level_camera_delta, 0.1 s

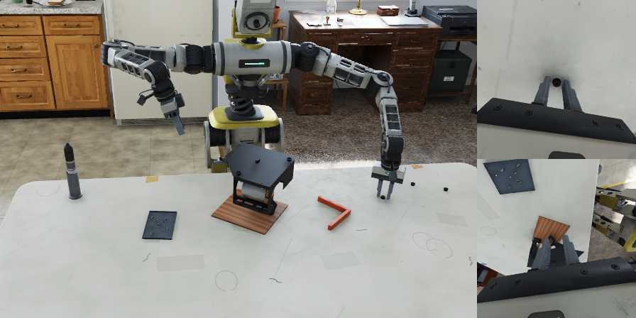R -169 742 1497, 34 94 4, -13 0 99, 24. L 567 1020 1555, 0 100 0, -93 0 37, 24. Base. Camera 1037, 1 49 87, 100 -3 0

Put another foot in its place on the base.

L500500500500500500476
